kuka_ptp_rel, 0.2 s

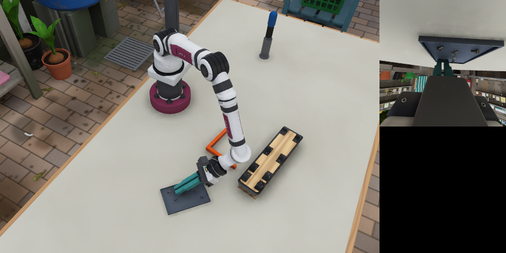R joints 29 66 85 -80 80 -54, 251 -357 779, -59 -57 -58, 69 -72 0, 5. Camera 539 -804 1764, -31 55 -78, 87 49 1

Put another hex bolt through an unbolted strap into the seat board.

PTP_REL {A1 -1.49, A2 -2.95, A3 2.00, A4 1.39, A5 0.04, A6 -0.47}
